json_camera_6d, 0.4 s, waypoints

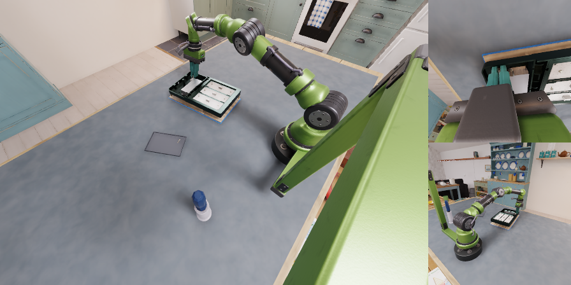R -104 -364 806, -9 60 79, 83 48 -27, 6. Camera 533, 0 -55 -84
{"arm": {"position": [-0.104, -0.364, 0.806], "rotation": [0.543, -0.638, 0.546, 0.835, 0.482, -0.267], "gripper": 0.006}}

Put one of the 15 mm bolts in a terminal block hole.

{"arm": {"position": [-0.104, -0.362, 0.807], "rotation": [0.543, -0.638, 0.546, 0.835, 0.482, -0.267], "gripper": 0.000}}
